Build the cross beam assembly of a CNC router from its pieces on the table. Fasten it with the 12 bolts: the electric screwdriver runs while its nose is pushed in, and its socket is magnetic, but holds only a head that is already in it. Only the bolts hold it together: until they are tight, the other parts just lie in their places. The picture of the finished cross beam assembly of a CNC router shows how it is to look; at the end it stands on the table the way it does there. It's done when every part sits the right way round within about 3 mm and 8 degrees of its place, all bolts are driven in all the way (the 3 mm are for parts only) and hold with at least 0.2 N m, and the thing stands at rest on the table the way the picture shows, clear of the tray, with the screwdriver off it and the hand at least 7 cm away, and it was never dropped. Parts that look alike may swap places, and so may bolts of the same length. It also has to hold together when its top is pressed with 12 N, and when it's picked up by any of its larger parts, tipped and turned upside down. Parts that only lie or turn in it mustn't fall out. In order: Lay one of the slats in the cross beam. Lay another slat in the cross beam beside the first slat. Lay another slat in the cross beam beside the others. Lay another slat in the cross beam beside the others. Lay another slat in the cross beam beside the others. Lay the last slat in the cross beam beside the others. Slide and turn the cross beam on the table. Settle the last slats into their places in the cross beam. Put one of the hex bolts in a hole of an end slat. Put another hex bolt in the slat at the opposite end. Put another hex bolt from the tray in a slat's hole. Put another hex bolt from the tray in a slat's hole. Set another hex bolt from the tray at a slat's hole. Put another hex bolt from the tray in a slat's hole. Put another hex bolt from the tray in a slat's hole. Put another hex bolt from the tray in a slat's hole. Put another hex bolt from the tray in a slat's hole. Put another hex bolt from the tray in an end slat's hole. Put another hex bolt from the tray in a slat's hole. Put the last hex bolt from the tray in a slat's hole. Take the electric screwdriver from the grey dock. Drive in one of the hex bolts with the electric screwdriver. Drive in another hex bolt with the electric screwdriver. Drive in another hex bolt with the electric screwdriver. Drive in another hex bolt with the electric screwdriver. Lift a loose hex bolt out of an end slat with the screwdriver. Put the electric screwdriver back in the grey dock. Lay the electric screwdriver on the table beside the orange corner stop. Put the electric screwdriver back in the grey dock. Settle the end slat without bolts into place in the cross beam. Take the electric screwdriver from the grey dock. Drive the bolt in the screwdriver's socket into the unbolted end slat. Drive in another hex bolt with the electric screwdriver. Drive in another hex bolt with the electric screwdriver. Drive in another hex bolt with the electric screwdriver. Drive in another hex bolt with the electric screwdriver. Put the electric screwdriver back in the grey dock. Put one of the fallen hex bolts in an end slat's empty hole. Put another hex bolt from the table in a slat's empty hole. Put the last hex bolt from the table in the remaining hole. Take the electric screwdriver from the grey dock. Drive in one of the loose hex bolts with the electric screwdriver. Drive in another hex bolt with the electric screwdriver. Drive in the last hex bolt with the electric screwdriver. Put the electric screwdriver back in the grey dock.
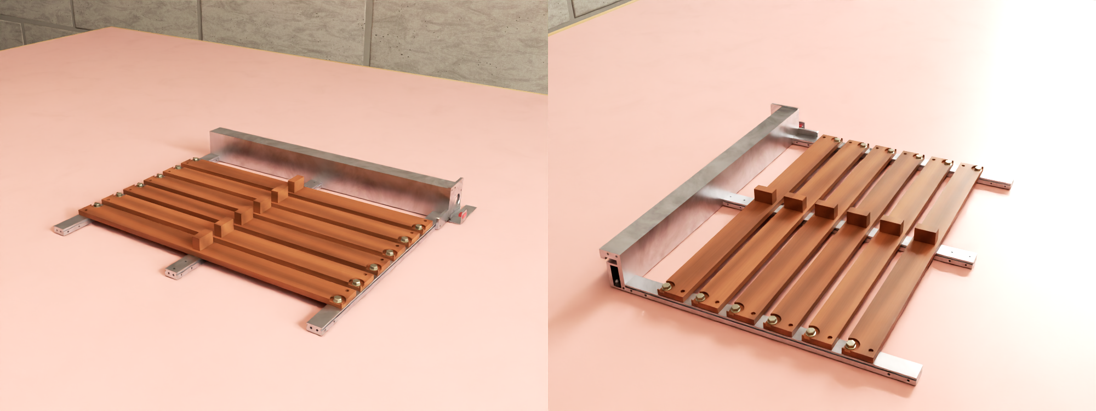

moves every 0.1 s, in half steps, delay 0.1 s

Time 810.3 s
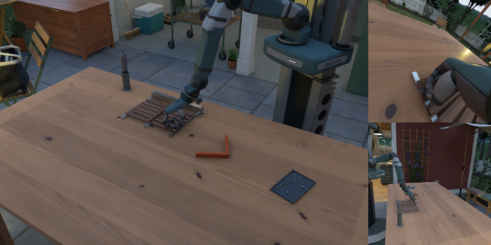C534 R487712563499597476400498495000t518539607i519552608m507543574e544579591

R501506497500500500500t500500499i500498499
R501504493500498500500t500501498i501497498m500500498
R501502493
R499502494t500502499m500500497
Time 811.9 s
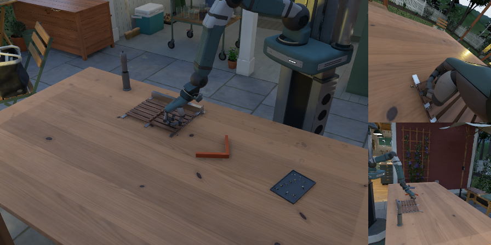C534 R487709562499597476400498494000t517540606i519550607m507544570e545577591

hold
hold
hold
hold
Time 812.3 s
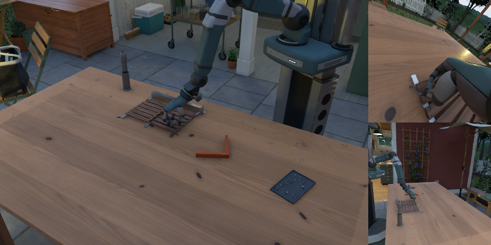C534 R486709562499597476400498494000t517540606i519550607m507544570e545577591

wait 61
R500490500
R500476500
R501466502
R501462502
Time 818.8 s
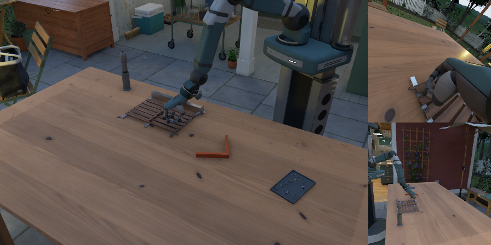C534 R486705562499597476400498494000t517540606i519550607m507544570e546575591

R500470500
hold
hold
hold
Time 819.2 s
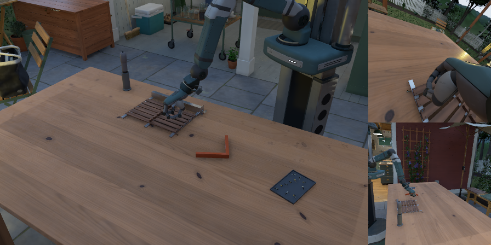C534 R487701562499597476400498494000t517540606i519550607m507544570e548570592

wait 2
Ri500499500
Rt501502497i499501507
Rt502505487i499496513m500499502
Rt502506479i498498515m500499503
Rt502503479i498501510m500500502
Rt502500488i500498503m500500502
